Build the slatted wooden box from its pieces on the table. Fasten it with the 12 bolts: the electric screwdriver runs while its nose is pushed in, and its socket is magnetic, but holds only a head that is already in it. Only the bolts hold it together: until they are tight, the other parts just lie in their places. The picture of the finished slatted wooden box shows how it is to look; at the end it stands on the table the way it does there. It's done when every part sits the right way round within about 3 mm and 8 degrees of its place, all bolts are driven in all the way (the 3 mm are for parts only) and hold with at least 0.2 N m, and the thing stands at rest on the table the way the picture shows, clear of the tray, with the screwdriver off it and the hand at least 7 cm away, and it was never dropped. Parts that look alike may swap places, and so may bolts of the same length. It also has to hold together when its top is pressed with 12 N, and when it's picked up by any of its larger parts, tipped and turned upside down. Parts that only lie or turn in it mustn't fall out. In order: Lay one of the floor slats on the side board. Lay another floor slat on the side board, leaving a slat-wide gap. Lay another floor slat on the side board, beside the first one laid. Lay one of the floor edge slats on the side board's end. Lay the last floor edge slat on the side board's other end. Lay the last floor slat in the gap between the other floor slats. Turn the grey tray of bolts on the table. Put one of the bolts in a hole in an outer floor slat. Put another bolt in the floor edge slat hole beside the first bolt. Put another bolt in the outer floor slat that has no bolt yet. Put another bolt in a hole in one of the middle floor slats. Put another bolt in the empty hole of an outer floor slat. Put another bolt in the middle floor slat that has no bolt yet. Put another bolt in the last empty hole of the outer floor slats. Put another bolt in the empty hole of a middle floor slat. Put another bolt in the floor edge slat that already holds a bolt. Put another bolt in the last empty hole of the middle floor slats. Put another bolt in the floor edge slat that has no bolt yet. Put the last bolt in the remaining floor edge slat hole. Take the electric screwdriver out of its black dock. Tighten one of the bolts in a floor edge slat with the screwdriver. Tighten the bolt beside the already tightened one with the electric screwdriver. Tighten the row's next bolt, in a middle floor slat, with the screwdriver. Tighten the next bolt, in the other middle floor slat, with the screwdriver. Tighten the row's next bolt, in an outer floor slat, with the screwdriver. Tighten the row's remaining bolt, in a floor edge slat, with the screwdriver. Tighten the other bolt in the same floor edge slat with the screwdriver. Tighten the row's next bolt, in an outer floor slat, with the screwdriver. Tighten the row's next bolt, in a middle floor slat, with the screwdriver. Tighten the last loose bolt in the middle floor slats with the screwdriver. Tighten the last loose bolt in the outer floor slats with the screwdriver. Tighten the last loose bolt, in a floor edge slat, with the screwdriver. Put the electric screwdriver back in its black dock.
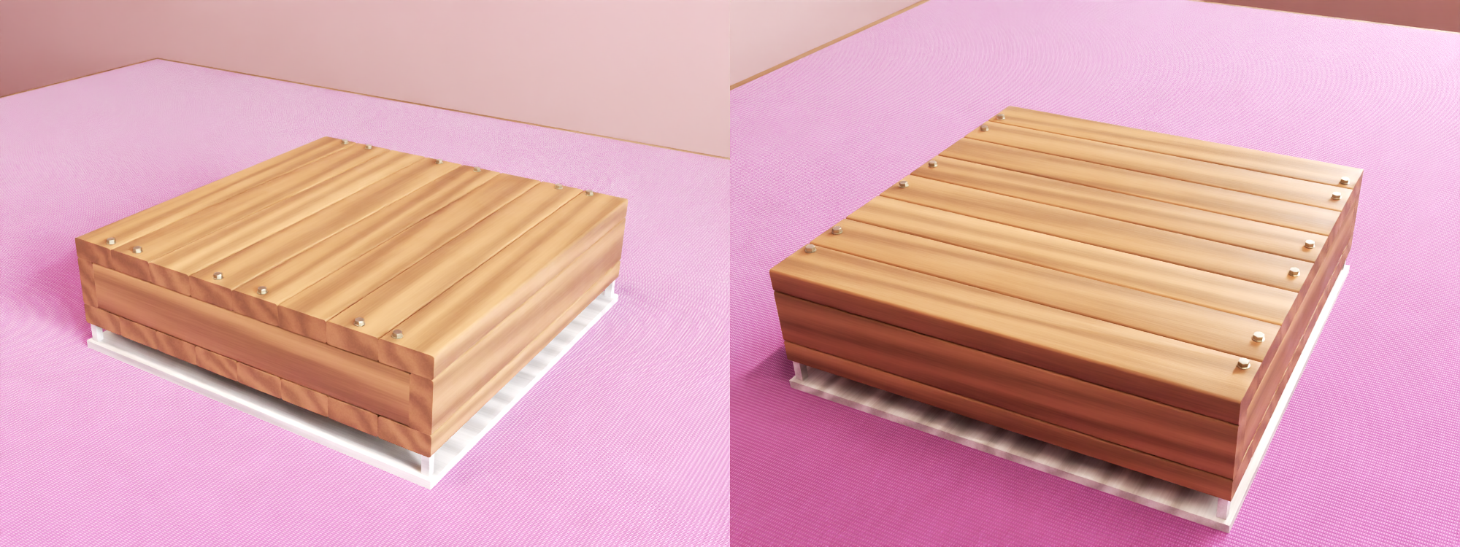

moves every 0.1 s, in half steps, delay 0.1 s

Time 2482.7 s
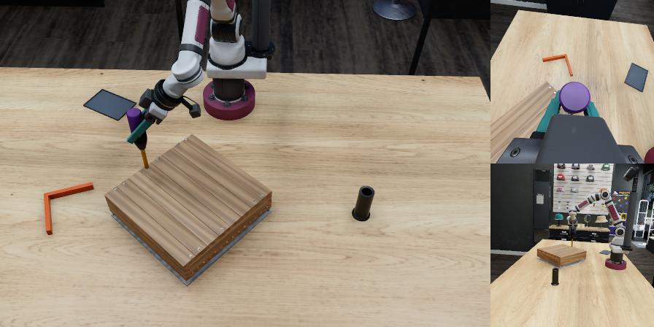C548 R427716468437578504505499600036

R500506500
R500506500
hold
R502506500
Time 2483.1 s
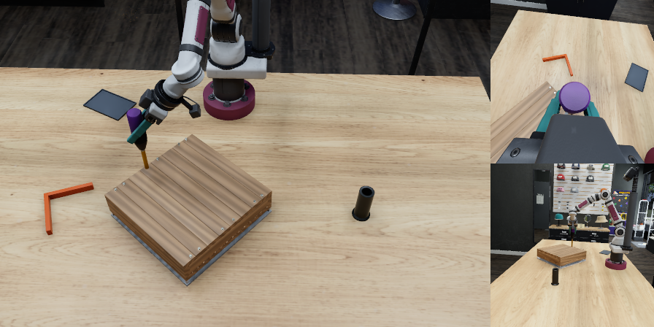C548 R427716468437578504505499600036

R500508500
hold
hold
hold
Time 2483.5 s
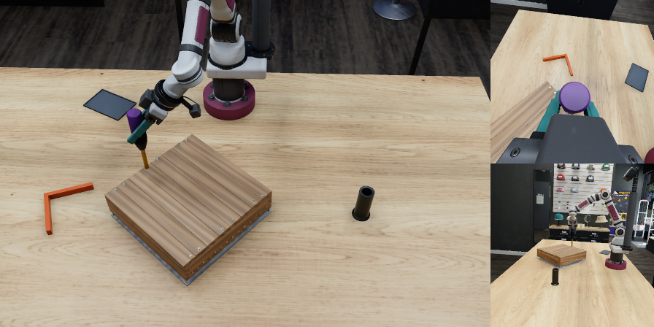C548 R427716468437578504505499600036

hold
hold
hold
hold
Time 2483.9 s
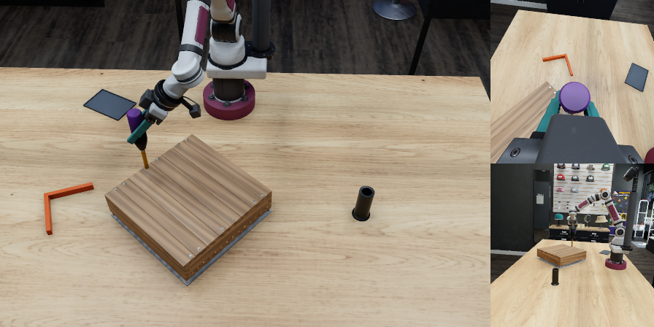C548 R427716468437578504505499600036

hold
hold
hold
hold
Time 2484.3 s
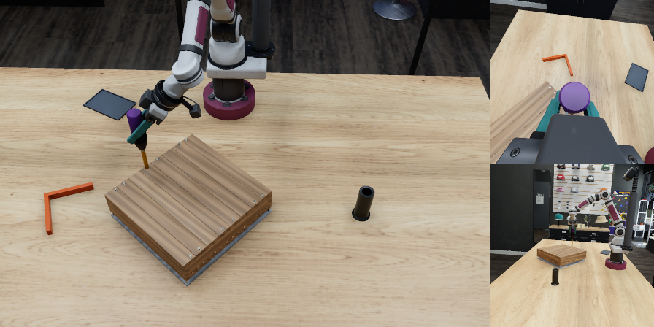C548 R427716468437578504505499600036

hold
hold
hold
hold
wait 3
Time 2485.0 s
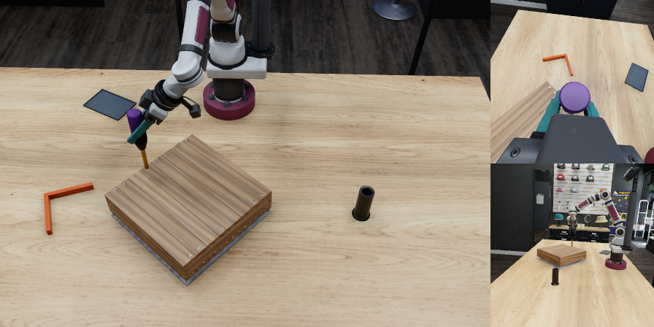C548 R427716468437578504505499600036

hold
hold
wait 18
R502508500
hold
